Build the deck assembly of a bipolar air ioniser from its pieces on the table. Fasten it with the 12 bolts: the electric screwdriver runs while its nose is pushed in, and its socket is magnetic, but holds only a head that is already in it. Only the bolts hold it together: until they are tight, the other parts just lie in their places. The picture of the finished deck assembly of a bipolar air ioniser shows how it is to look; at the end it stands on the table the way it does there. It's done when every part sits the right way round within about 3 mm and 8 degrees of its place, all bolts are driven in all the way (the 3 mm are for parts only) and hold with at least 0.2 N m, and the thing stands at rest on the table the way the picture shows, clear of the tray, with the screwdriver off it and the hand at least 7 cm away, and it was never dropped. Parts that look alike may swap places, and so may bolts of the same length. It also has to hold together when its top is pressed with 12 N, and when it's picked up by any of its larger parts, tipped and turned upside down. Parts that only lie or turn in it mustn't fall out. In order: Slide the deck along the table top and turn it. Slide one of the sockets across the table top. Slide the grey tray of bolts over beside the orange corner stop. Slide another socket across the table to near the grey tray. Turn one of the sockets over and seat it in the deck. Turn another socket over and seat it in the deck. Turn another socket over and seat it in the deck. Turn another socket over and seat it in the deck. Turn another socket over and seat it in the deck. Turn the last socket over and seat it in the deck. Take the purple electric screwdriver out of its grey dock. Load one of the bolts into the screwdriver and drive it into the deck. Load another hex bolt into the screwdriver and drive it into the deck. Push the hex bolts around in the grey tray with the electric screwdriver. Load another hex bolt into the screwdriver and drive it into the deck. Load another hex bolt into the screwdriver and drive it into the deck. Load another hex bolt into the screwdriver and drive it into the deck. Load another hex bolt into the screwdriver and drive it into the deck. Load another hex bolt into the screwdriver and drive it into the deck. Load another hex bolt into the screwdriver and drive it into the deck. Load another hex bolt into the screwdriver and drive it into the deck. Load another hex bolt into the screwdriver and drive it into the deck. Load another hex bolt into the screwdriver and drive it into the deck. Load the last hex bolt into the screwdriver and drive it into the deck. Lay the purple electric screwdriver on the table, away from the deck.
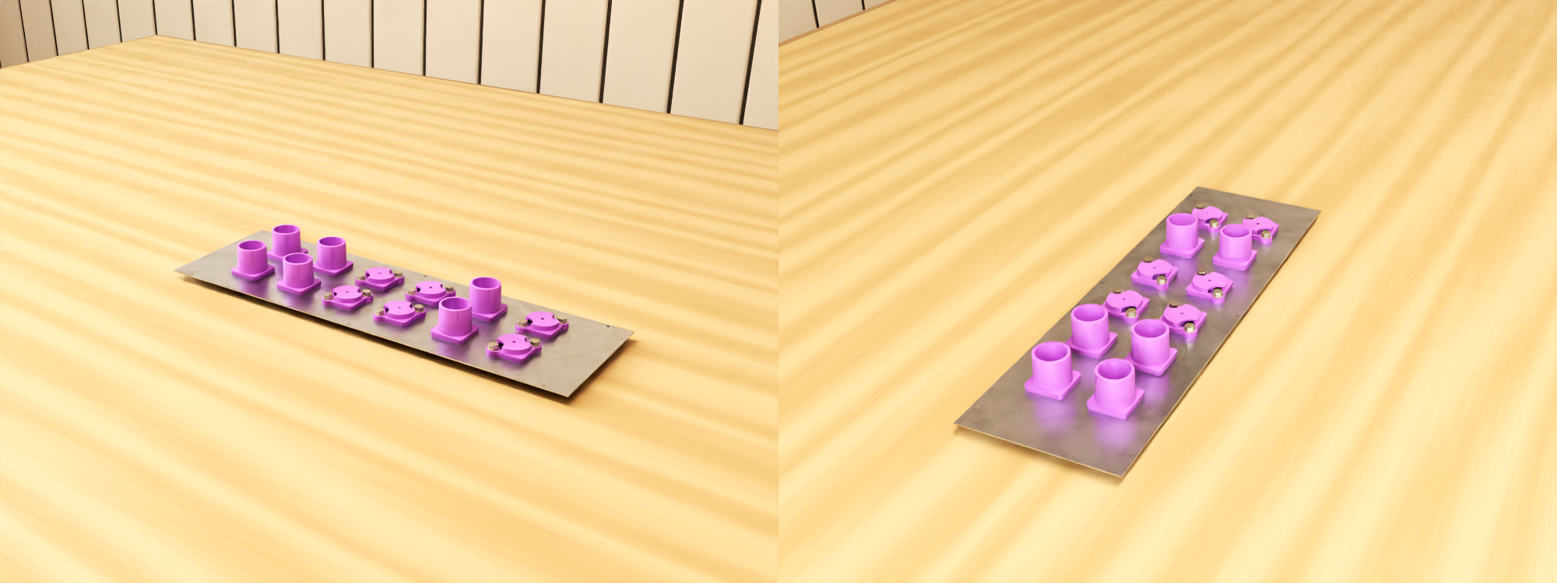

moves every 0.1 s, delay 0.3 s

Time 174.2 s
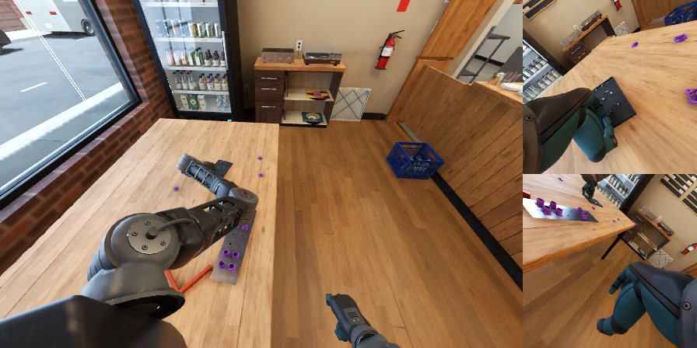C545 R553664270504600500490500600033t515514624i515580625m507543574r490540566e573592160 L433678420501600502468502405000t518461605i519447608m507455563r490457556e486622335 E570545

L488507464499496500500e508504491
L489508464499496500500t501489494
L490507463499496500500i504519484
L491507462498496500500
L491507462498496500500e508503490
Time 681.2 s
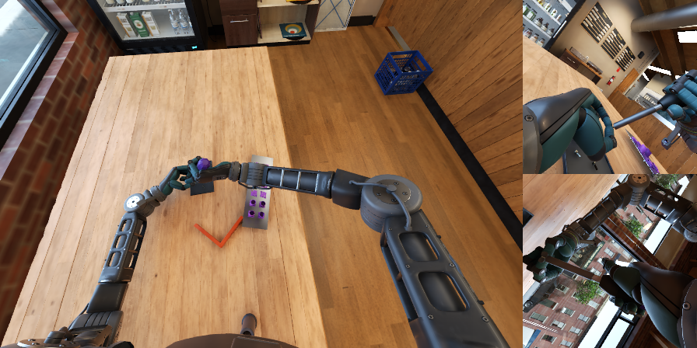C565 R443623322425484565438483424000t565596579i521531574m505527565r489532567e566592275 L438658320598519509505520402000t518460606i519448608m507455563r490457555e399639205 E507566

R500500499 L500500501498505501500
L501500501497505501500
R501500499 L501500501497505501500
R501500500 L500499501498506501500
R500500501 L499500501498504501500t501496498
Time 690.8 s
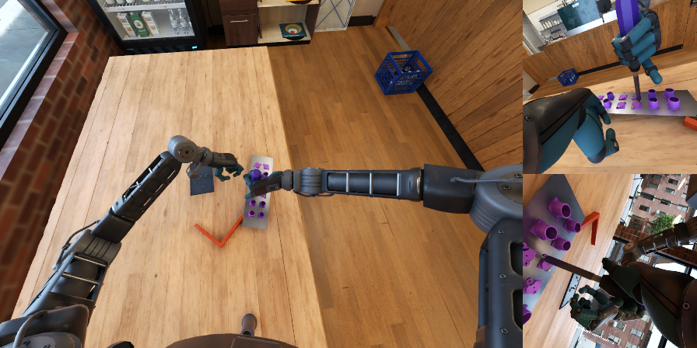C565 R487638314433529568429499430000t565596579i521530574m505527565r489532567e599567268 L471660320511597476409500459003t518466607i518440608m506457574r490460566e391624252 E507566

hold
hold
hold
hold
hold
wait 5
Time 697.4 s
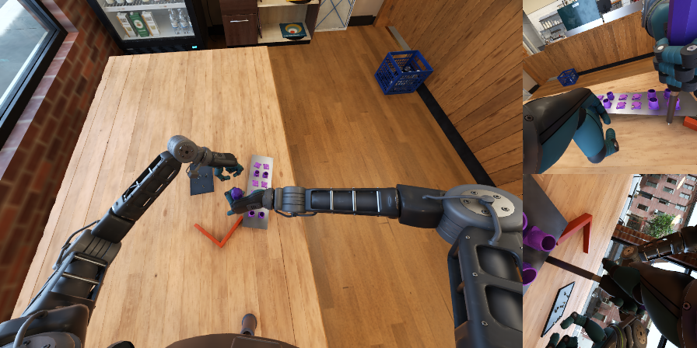C565 R472640301432528568429497430000t565596579i521530574m505527565r489532567e599584266 L471660320511597476409500459003t518466607i518440608m506457574r490460566e391624252 E507566

hold
hold
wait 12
R504500500
R507500500
R506500500
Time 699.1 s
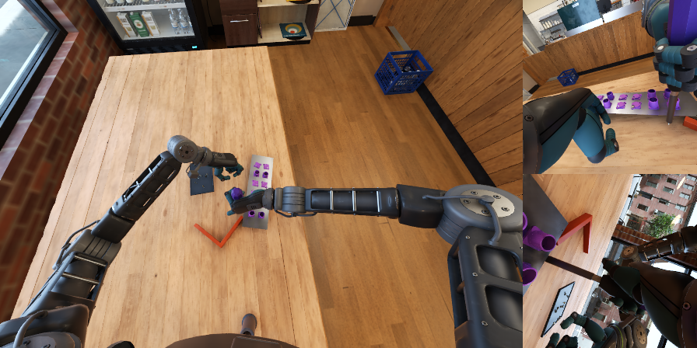C565 R472640301432528568429497430000t565596579i521530574m505527565r489532567e599584266 L471660320511597476409500459003t518466607i518440608m506457574r490460566e391624252 E507566

Rr500502495
R498498500
R495495501
R496488501
R498481500
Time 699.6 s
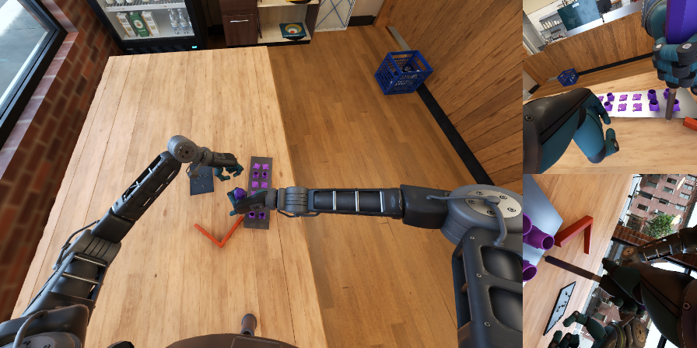C565 R474640301432528568429497430000t565596579i521530574m505527565r489531566e600583266 L471660320511597476409500459003t518466607i518440608m506457574r490460566e391624252 E507566

R499478500
R499481501
R499489501
hold
hold
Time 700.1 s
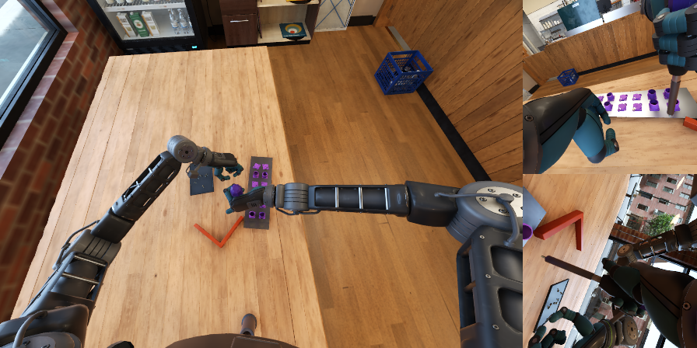C565 R473632301432528568429498430000t565596579i521530574m505527565r489531566e601578266 L471660320511597476409500459003t518466607i518440608m506457574r490460566e391624252 E507566

hold
R500499500
hold
hold
hold
hold
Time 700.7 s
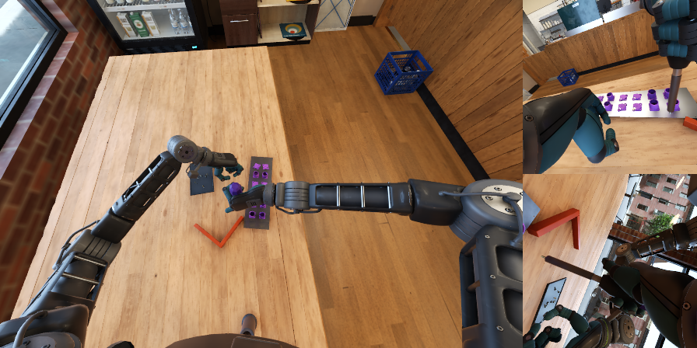C565 R473631301432528568429497430000t565596579i521530574m505527565r489531566e601578266 L471660320511597476409500459003t518466607i518440608m506457574r490460566e391624252 E507566

hold
hold
hold
hold
hold
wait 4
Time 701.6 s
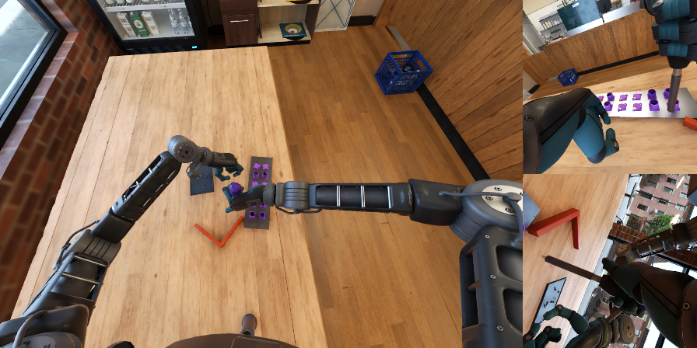C565 R473631301432528568429497430000t565596579i521530574m505527565r489531566e601578266 L471660320511597476409500459003t518466607i518440608m506457574r490460566e391624252 E507566

hold
hold
hold
hold
hold
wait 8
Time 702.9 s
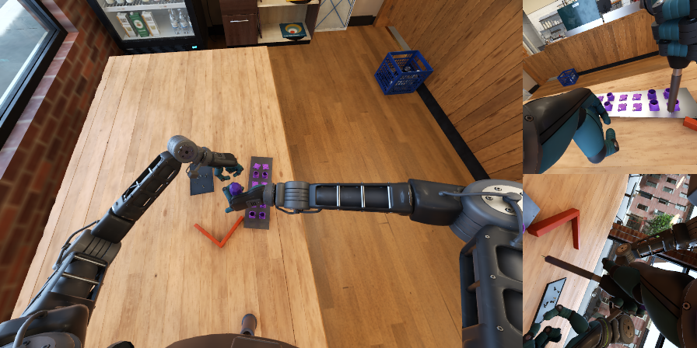C565 R473631301432528568429497430000t565596579i521530574m505527565r489531566e601578266 L471660320511597476409500459003t518466607i518440608m506457574r490460566e391624252 E507566

hold
hold
hold
hold
hold
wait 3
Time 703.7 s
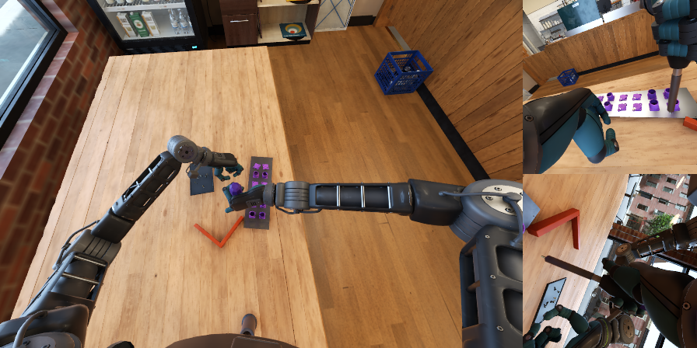C565 R473631301432528568429497430000t565596579i521530574m505527565r489531566e601578266 L471660320511597476409500459003t518466607i518440608m506457574r490460566e391624252 E507566

hold
hold
hold
hold
hold
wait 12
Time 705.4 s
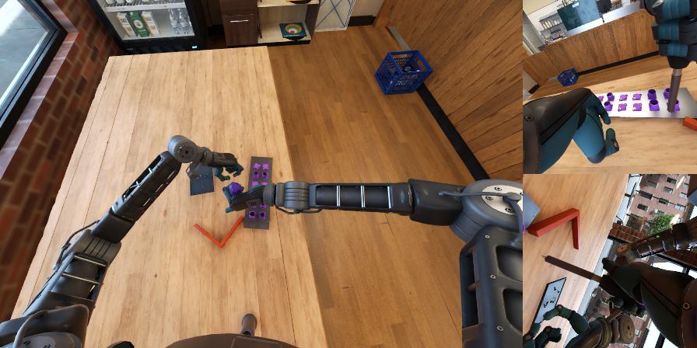C565 R473631301432528568429497430000t565596579i521530574m505527565r489531566e601578266 L471660320511597476409500459003t518466607i518440608m506457574r490460566e391624252 E507566

hold
hold
hold
hold
hold
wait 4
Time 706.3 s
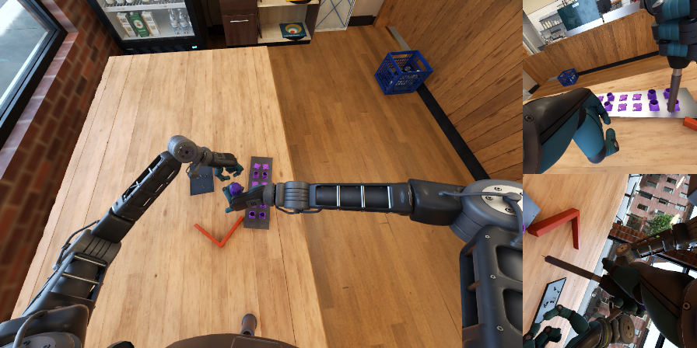C565 R473631301432528568429497430000t565596579i521530574m505527565r489531566e601578266 L471660320511597476409500459003t518466607i518440608m506457574r490460566e391624252 E507566

hold
hold
hold
hold
hold
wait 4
